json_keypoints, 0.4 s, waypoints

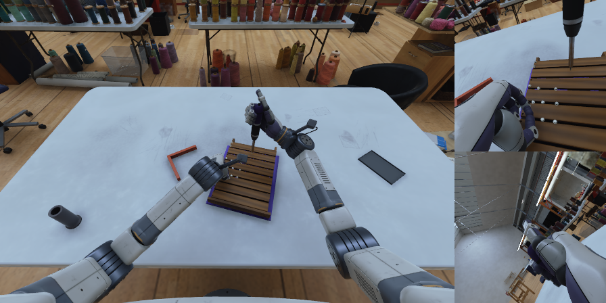R 616 -49 265, -19 94 27, 96 13 24, 0, tips 66 96 78, 21 39 80, 5 38 77, -11 36 73, -29 45 71. L 528 2 53, 8 -34 -94, -97 -24 0, 0, tips 18 -41 106, 20 -52 107, 7 -45 62, -10 -43 56, -22 -42 51. Base. Head 0 49. Camera 128 0 648, 65 0 -76, 0 -100 0
{"right": {"points": [639.3, -162.2, 232.1, 606.6, -50.4, 262.5, 625.9, -47.8, 267.2], "thumb": [65.8, 96.3, 77.6], "index": [21.1, 38.8, 79.7], "middle": [5.1, 38.0, 76.8], "ring": [-11.1, 35.9, 72.8], "little": [-29.0, 44.6, 70.6]}, "left": {"points": [518.9, 42.1, 166.0, 518.8, -0.6, 53.4, 538.2, 4.3, 53.3], "thumb": [18.0, -41.4, 105.6], "index": [19.6, -52.5, 107.4], "middle": [6.8, -45.1, 62.5], "ring": [-9.8, -43.4, 55.7], "little": [-21.7, -41.6, 50.7]}, "base": [0.0, 0.0, 0.000], "head": [0.001, 0.862]}

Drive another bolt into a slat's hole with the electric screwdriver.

{"right": {"points": [640.4, -112.9, 233.2, 607.9, -0.8, 262.9, 627.2, 1.7, 267.6], "thumb": [64.2, 95.7, 79.7], "index": [21.1, 39.3, 76.0], "middle": [5.1, 39.2, 70.0], "ring": [-11.2, 37.4, 66.5], "little": [-29.0, 44.5, 69.4]}, "left": {"points": [518.5, 42.5, 166.1, 518.4, -0.3, 53.6, 537.8, 4.6, 53.5], "thumb": [18.8, -46.3, 103.1], "index": [20.1, -47.8, 105.0], "middle": [6.8, -45.1, 62.4], "ring": [-9.9, -43.0, 55.7], "little": [-21.3, -41.3, 51.1]}, "base": [0.0, 0.2, 0.000], "head": [0.004, 0.862]}
